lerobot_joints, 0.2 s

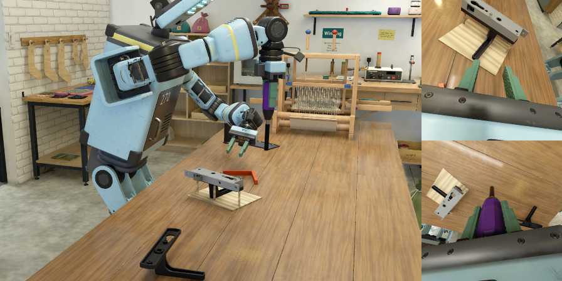R joints 124 49 -88 81 -81 106 3, 532 -349 403, 0 0 -100, 50 -86 0, 34. L joints 43 42 -48 110 -81 61 -57, 352 63 128, -18 -86 -48, -98 13 14, 42. Torso joints 472. Base. Camera 706 -1750 637, -24 94 -24, 97 24 1
{"right_j1.pos": 124.2, "right_j2.pos": 49.1, "right_j3.pos": -87.9, "right_j4.pos": 80.7, "right_j5.pos": -81.4, "right_j6.pos": 106.1, "right_j7.pos": 2.8, "right_grip.pos": 30, "left_j1.pos": 43.0, "left_j2.pos": 41.8, "left_j3.pos": -47.6, "left_j4.pos": 110.1, "left_j5.pos": -80.5, "left_j6.pos": 61.3, "left_j7.pos": -56.5, "left_grip.pos": 38, "t1.pos": 472.4, "forward.pos": 0.0, "left.pos": 0.0, "turn_left.pos": 0.0}

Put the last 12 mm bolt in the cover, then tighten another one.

{"right_j1.pos": 124.3, "right_j2.pos": 49.1, "right_j3.pos": -87.8, "right_j4.pos": 80.7, "right_j5.pos": -81.4, "right_j6.pos": 106.3, "right_j7.pos": 2.9, "right_grip.pos": 0, "left_j1.pos": 42.4, "left_j2.pos": 48.7, "left_j3.pos": -45.8, "left_j4.pos": 111.2, "left_j5.pos": -78.7, "left_j6.pos": 64.0, "left_j7.pos": -56.7, "left_grip.pos": 38, "t1.pos": 472.5, "forward.pos": 0.0, "left.pos": 0.2, "turn_left.pos": 0.0}
